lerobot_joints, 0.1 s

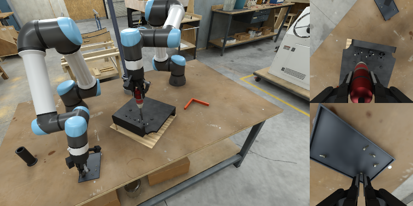R joints -8 21 121 150 103 58, 592 -415 30, 10 -24 -97, 92 38 0, 8. L joints 37 16 82 98 90 -9, 460 -54 281, 0 0 -100, -72 -69 0, 37. Camera 1076 -218 724, -72 29 -63, 41 91 -5
{"right_j1.pos": -8.1, "right_j2.pos": 21.4, "right_j3.pos": 120.9, "right_j4.pos": 150.2, "right_j5.pos": 103.1, "right_j6.pos": 58.4, "right_grip.pos": 9, "left_j1.pos": 37.4, "left_j2.pos": 15.6, "left_j3.pos": 82.1, "left_j4.pos": 98.4, "left_j5.pos": 90.1, "left_j6.pos": -8.6, "left_grip.pos": 43}

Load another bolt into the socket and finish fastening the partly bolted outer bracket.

{"right_j1.pos": -8.2, "right_j2.pos": 21.4, "right_j3.pos": 120.7, "right_j4.pos": 149.7, "right_j5.pos": 102.9, "right_j6.pos": 58.6, "right_grip.pos": 11, "left_j1.pos": 37.5, "left_j2.pos": 15.6, "left_j3.pos": 81.9, "left_j4.pos": 98.2, "left_j5.pos": 90.1, "left_j6.pos": -8.6, "left_grip.pos": 32}
